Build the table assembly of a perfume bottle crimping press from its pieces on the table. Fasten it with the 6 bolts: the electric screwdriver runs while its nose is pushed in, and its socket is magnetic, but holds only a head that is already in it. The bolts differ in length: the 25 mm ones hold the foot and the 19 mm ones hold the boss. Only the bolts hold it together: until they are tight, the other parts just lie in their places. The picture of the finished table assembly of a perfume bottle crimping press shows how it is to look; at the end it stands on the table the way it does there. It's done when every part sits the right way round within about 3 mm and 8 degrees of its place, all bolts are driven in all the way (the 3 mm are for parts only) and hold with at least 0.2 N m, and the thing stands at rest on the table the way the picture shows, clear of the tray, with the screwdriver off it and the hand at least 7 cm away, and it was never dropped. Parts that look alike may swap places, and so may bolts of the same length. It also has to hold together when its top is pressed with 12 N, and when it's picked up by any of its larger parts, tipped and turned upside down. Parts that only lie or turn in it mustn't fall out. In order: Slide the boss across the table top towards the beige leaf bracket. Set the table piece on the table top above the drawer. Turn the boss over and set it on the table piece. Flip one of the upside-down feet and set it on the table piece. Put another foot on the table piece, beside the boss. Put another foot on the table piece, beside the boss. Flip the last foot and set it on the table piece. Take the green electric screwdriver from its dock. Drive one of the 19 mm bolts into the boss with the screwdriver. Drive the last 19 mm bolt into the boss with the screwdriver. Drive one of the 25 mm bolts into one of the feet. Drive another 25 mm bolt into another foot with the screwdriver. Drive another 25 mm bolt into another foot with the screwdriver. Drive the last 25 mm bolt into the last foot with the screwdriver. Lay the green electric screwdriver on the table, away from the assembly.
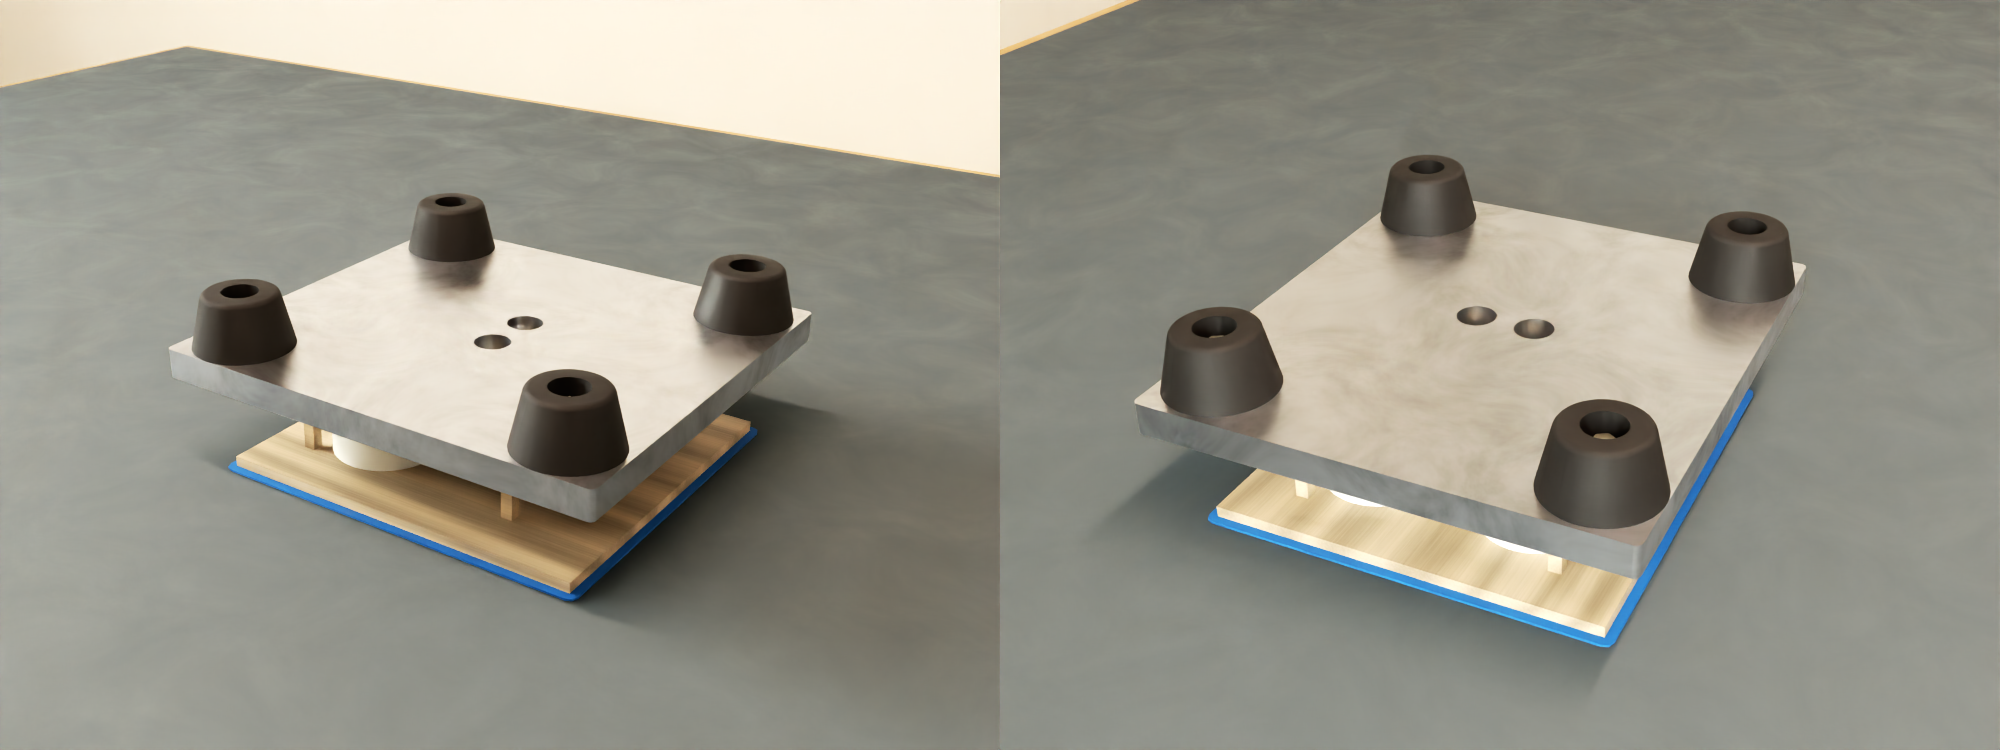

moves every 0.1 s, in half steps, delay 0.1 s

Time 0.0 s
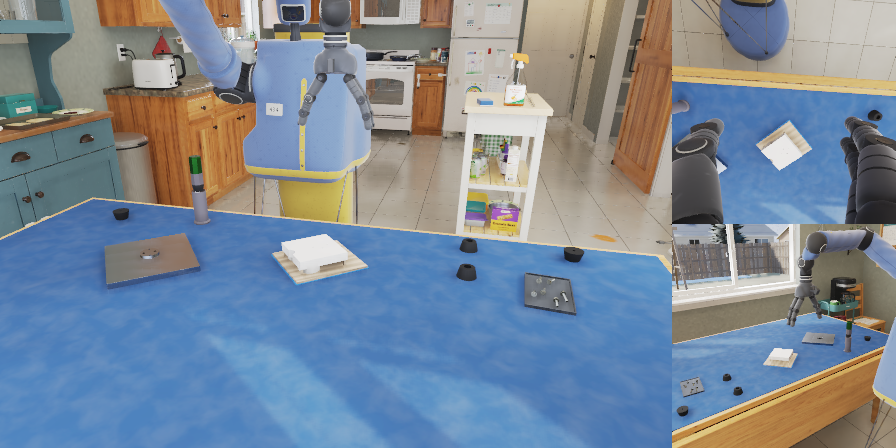C522 R499556563500600500597500475152t500408677i515590678m485590678e392465584

R502498501
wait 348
R503500502
hold
Re498496492
hold
hold
Re497496491
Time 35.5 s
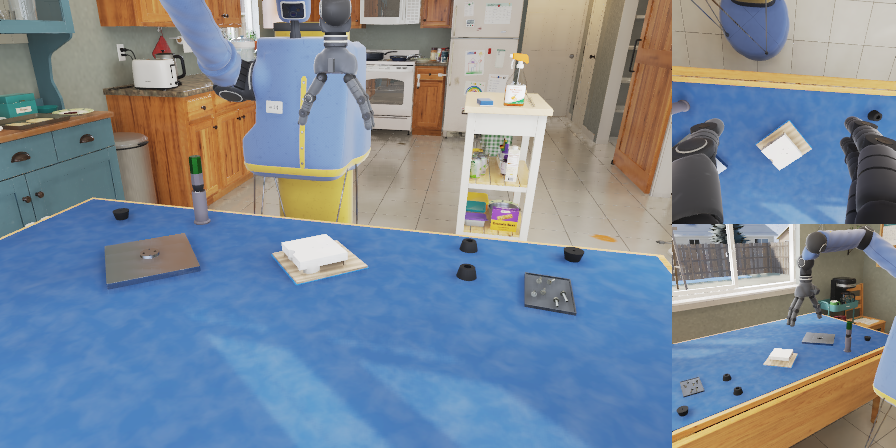C522 R499556563500600500597500475152t500408677i515590678m485590678e392464583

hold
R502498501e497490486
hold
Re497488486
Re499488484
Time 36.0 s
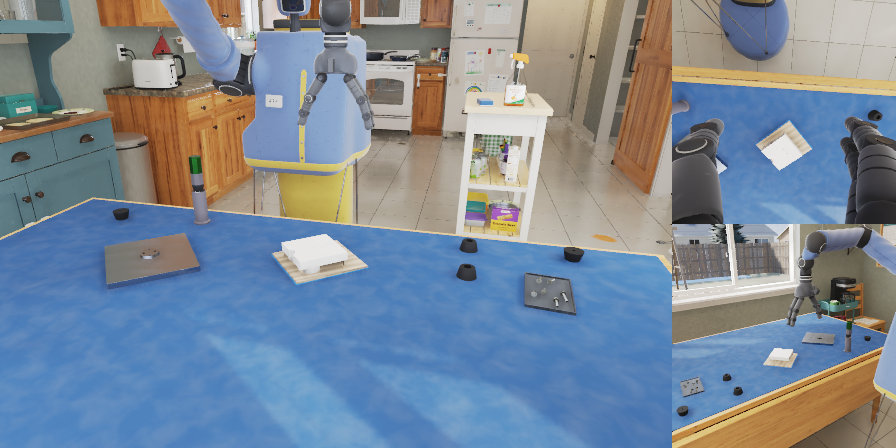C522 R499556563500600500597500475152t500408677i515590678m485590678e392462580

hold
Re499490484
Re499488484
Re498482482
Re498486482
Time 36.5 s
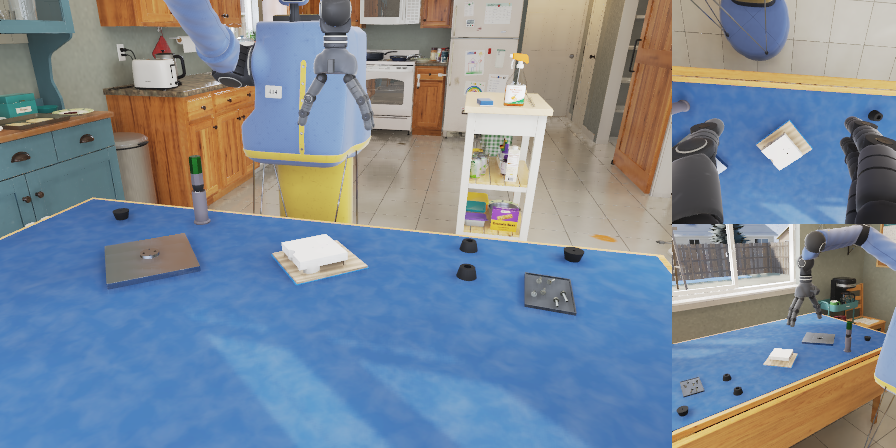C522 R499556563500600500597500475152t500408677i515590678m485590678e392457577

Re499486484
Re499488484
Re500486486
Re500484486
Re500486486
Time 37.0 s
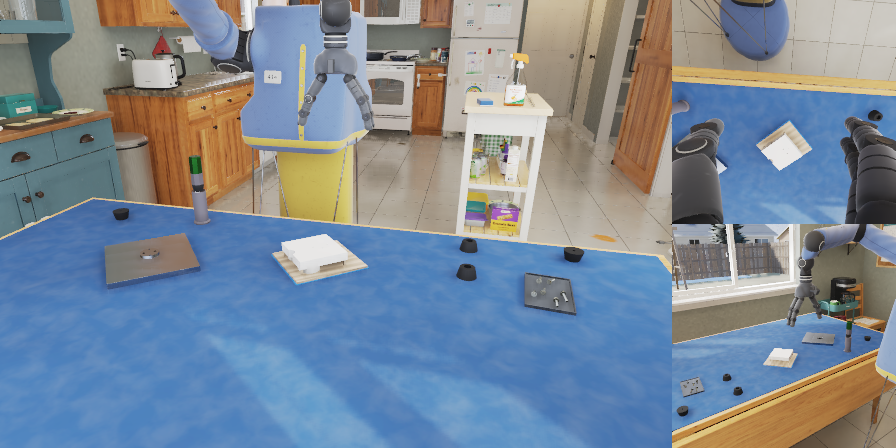C522 R499556563500600500597500475152t500408677i515590678m485590678e393452573

Re500486486
Re500486486
R501500503e500484486
Re500484486
Re500484486
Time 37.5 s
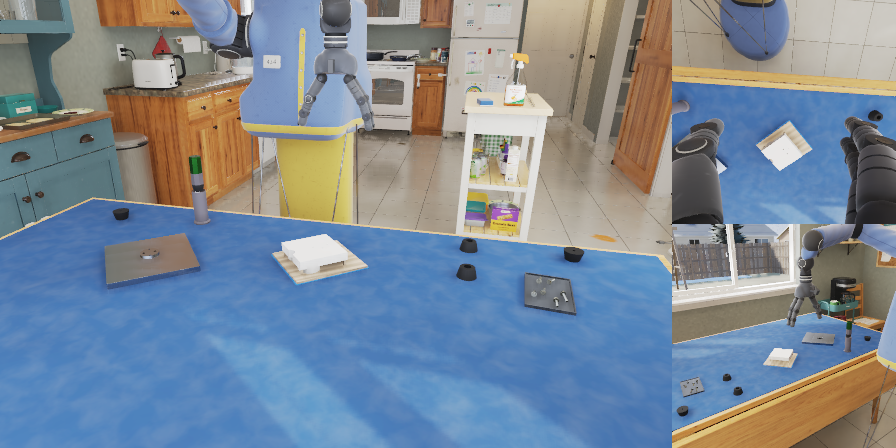C522 R499556563500600500597500475152t500408677i515590678m485590678e394447570

Re501484484
Re502484487
Re503486485
Re502486487
Re502484487
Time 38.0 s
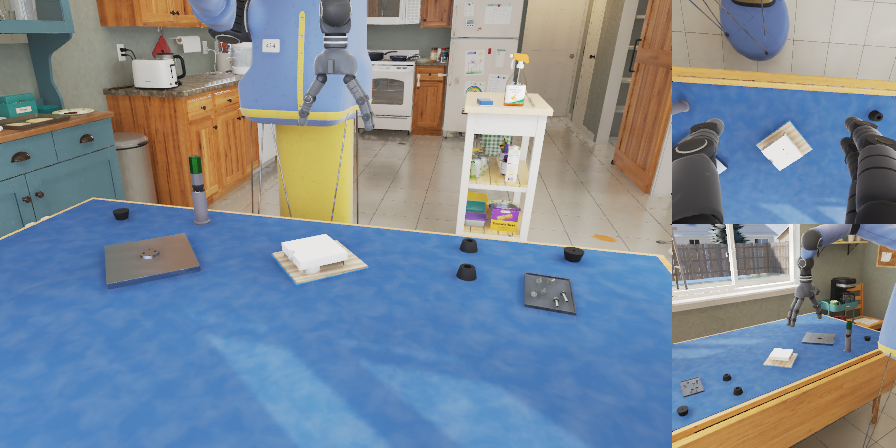C522 R499556563500600500597500475152t500408677i515590678m485590678e395443566

Re502486487
Re502486487
Re502486489
Re502486489
hold
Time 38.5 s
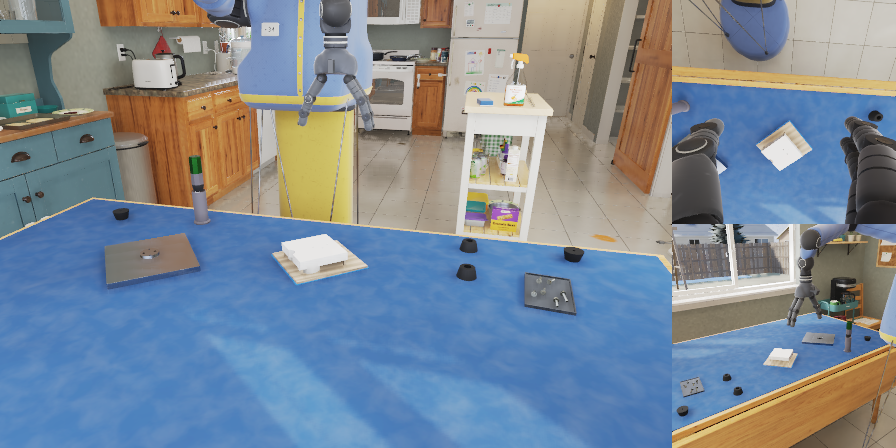C522 R499556563500600500597500475152t500408677i515590678m485590678e396438564

R502496501e501488491
Re502486489
R502494501e502484489
hold
Re501492491
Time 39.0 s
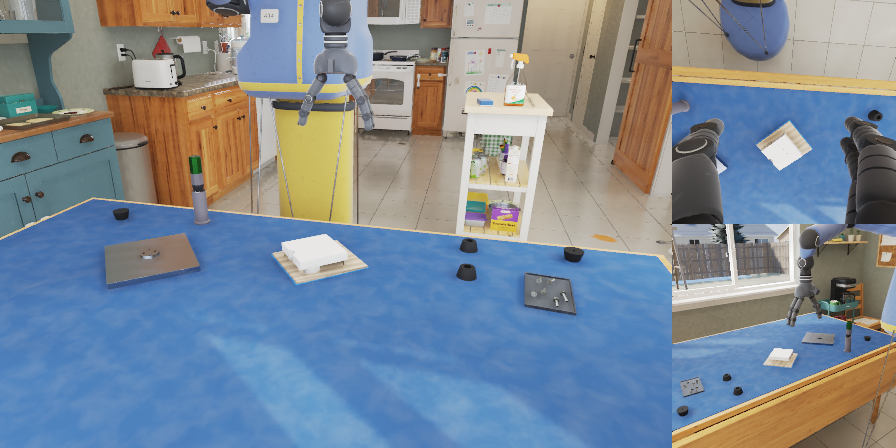C522 R499556563500600500597500475152t500408677i515590678m485590678e397435562

Re501490491
hold
Re501494491
hold
R502494501e502490494
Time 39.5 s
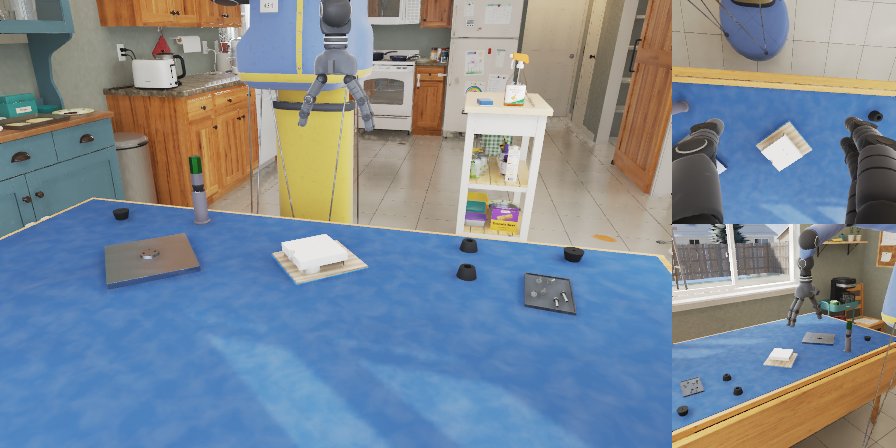C522 R499556563500600500597500475152t500408677i515590678m485590678e398432561

hold
hold
Re499496494
R502494501
hold
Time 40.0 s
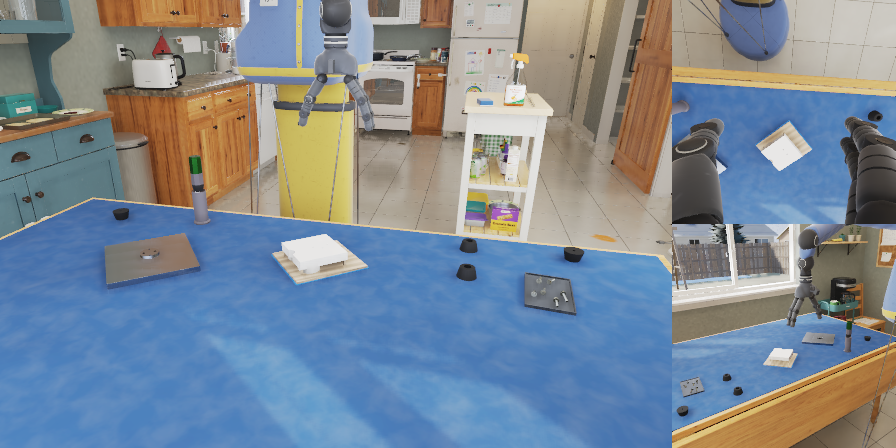C522 R499556563500600500597500475152t500408677i515590678m485590678e399430561

hold
hold
hold
hold
hold
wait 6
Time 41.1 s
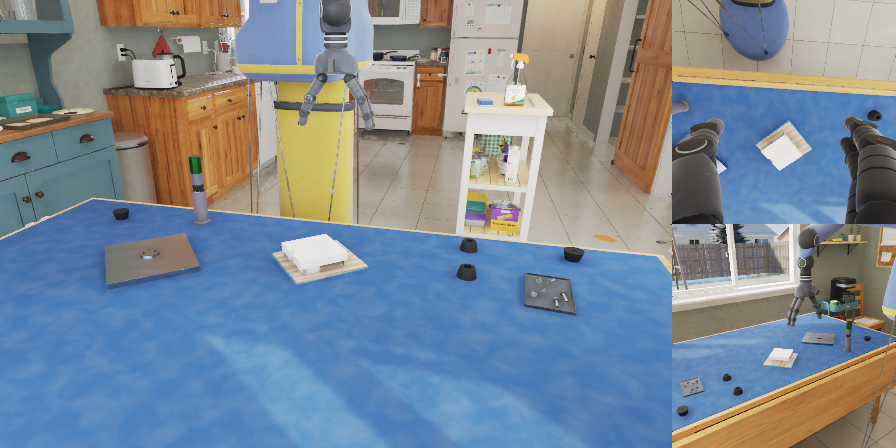C522 R499556563500600500597500475152t500408677i515590678m485590678e399430561

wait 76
B500502500
B502510500
B505522500
B508534499
B510545499
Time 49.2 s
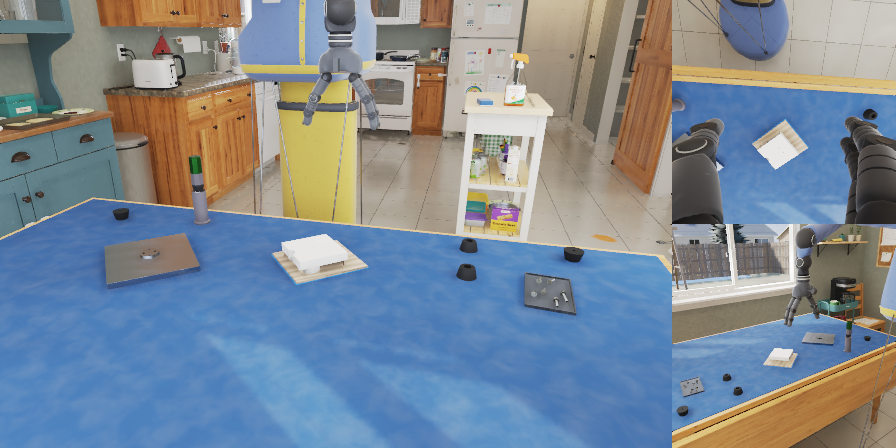C522 R506555559500600500597499475152t500408677i515590678m485590678e407431556

B512553499
B513557499
B513559500
B512558500
B511553499
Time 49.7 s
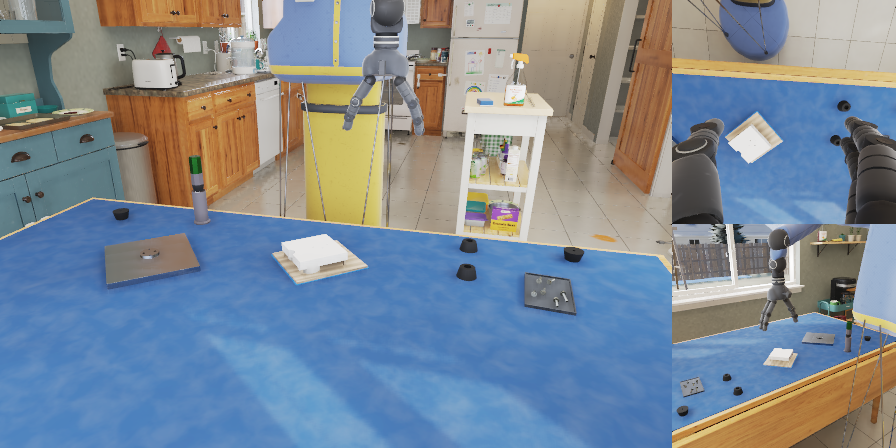C522 R534556544500600500597500474152t500408677i515590678m485590678e433430543

B510544500
B508534500
B505522500
hold
hold
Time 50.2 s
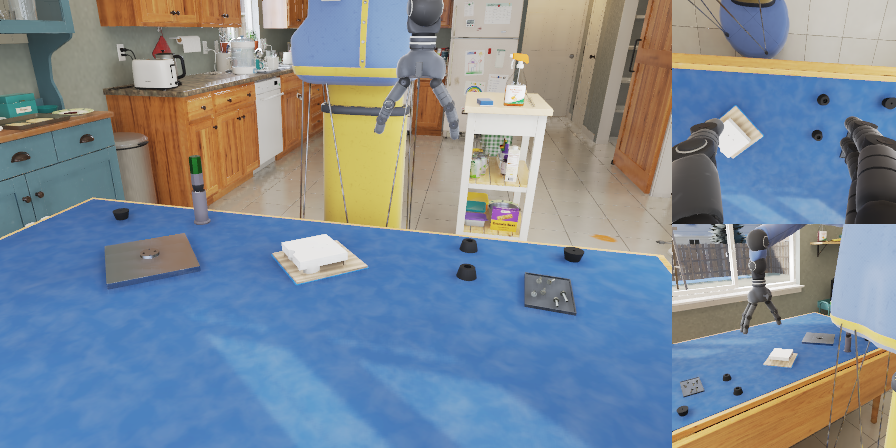C522 R548556537500600500597500474152t500408677i515590678m485590678e447430535

hold
hold
hold
hold
hold
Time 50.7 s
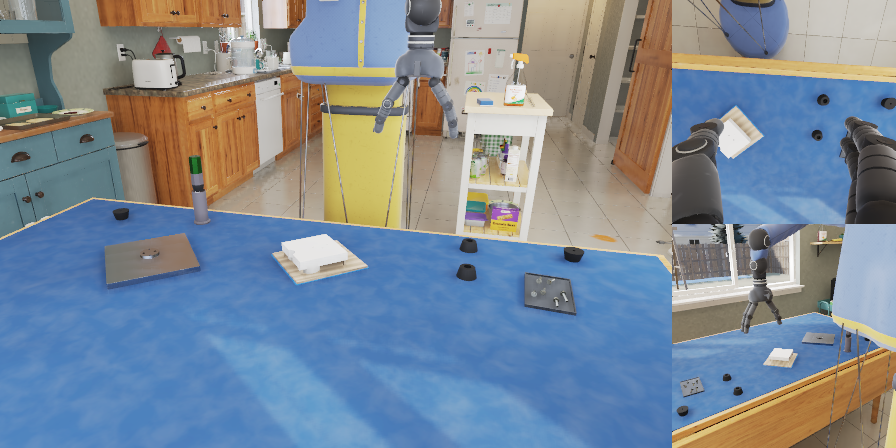C522 R548556537500600500597500474152t500408677i515590678m485590678e447430535

hold
hold
hold
hold
hold
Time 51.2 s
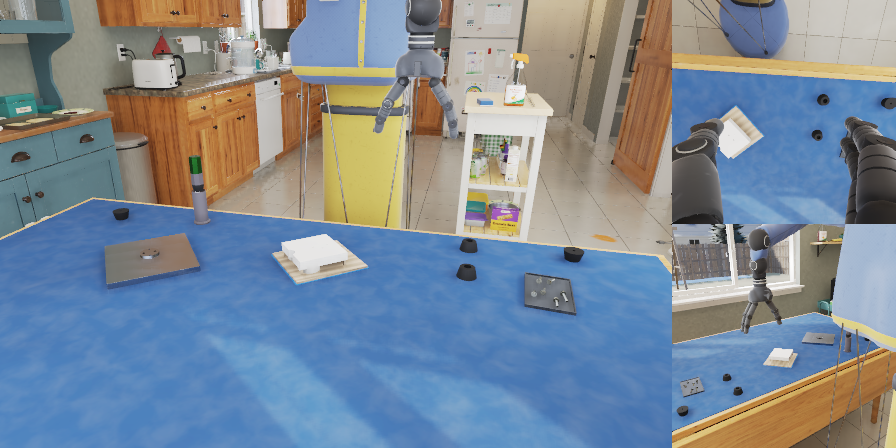C522 R547556537500600500597500474152t500408677i515590678m485590678e447430535

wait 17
R488502499500504500500t500502501i500499501m500499501
R463508494503514499500t500507503i500495502m500495502
R436514490504524501500t500515505i500488504m500488504
R417520486507532500500t500526507i500480506m500480506
R408524482509536501500t500524506i500481505m500481505e408526510
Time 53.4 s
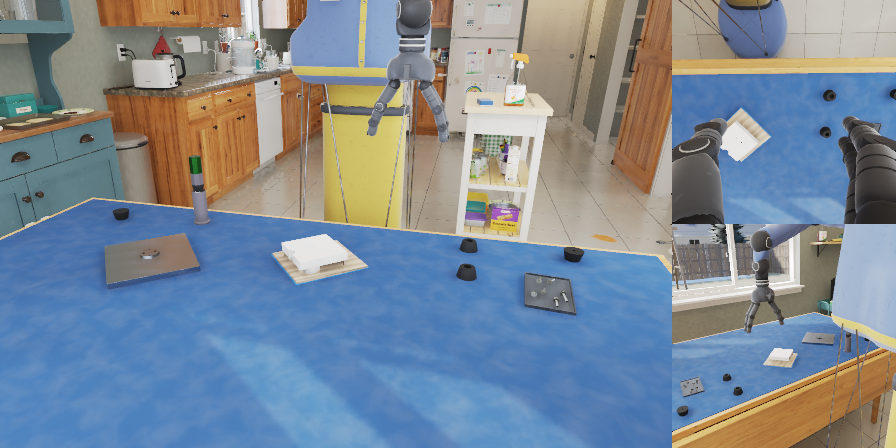C522 R538558535500600502593501462143t500418680i515583681m485583681e434434536

R403526479509538501500t500525503i500480503m500480503
R404528480508538503500t500511501i500491501m500491501
R405530483508538503500t500512499i500490500m500490500
R405528483506536502500t500503497i500496498m500496498e407528526
R402530481507536500500t500511496i500490498m500490498
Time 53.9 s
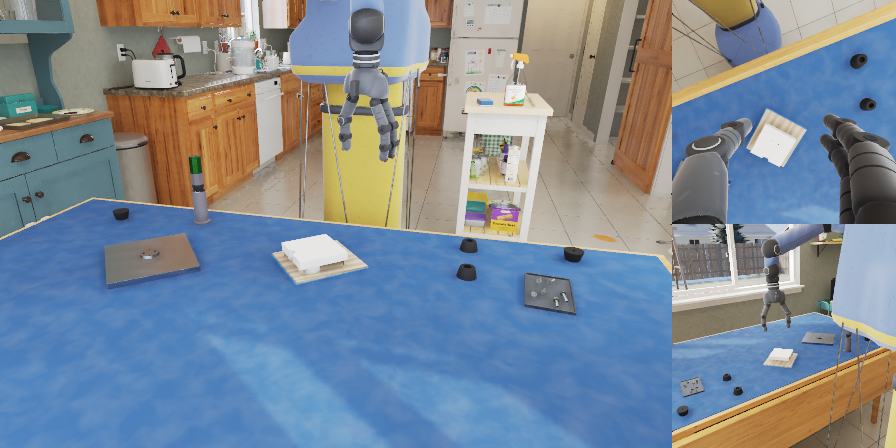C522 R511566530501600510574506433092t500446685i515561685m485561685e409442541

R400528480509538501500t500506495i500493497m500493497
R398526478508538503500t500476494i500516495m500516495e415524536
R401526478506536502500t500475495i500517495m500517495
R403526479506536502500
R403526482509538501500t500496498i500502498m500502498e427524542
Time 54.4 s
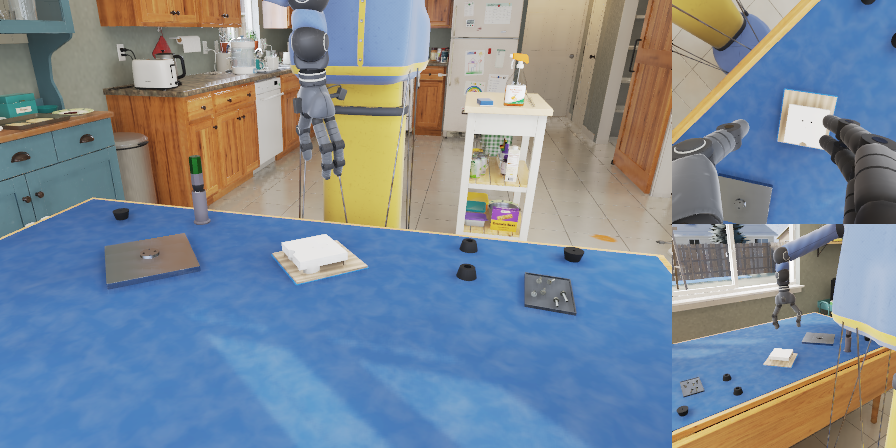C522 R484574524505599516546512412115t500431678i515568679m485568679e385449552

R406526481509538501500
R406526481506536502500t500505500i500495500m500495500
R403524482506536502500t500507500i500499500m500499500e439522543
R403526482508538503500t500516500i500494501m500494501
R403528482508538503500t500525499i500486501m500486501
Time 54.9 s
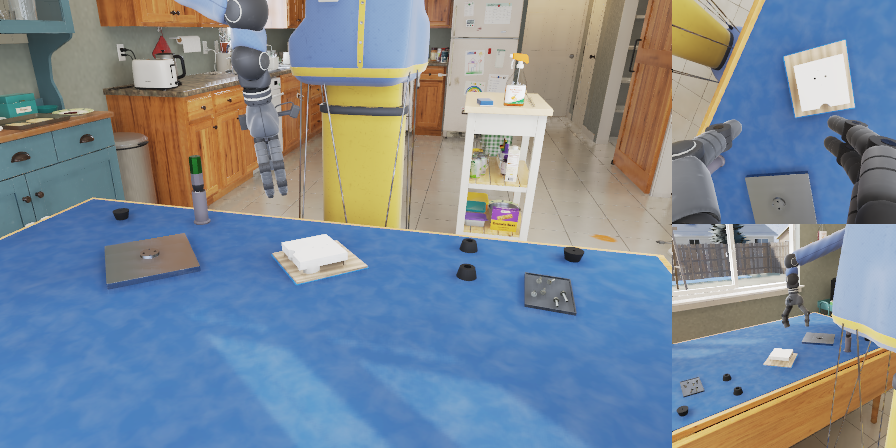C522 R457581518511597520513519403109t500435676i515567678m485567678e368455563

R404532485506536502500t500524499i500484501m500484501e452528542
R402524481506536502500t500527496i500478499m500478499
R402522481506538502500t500516497i500485499m500485499
R405526483506538502500t500487501i500499499m500499499
R404522480506538502500t500478503i500508500m500508500e468518532
